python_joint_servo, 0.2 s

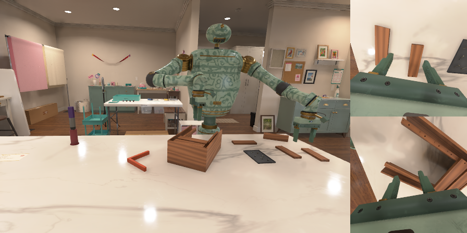R joints 62 47 -72 116 105 -114 2, 399 -204 187, 1 0 -100, 98 17 1, 48. L joints 53 35 -48 62 87 -103 43, 543 346 99, 0 0 -100, -9 -100 0, 76. Torso joints 390. Base. Camera 1358 -436 417, -97 11 -23, 10 99 2
right.servo_j([1.082, 0.819, -1.261, 2.024, 1.825, -1.985, 0.043])
right.gripper.move(0.048)
left.servo_j([0.917, 0.616, -0.845, 1.084, 1.515, -1.802, 0.742])
left.gripper.move(0.076)
torso.move(0.390)
base.move(0.000, 0.000, 0.000)

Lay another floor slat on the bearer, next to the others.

right.servo_j([1.083, 0.817, -1.262, 2.024, 1.826, -1.987, 0.046])
left.servo_j([0.917, 0.617, -0.844, 1.082, 1.515, -1.801, 0.740])
base.move(0.000, 0.030, 0.000)
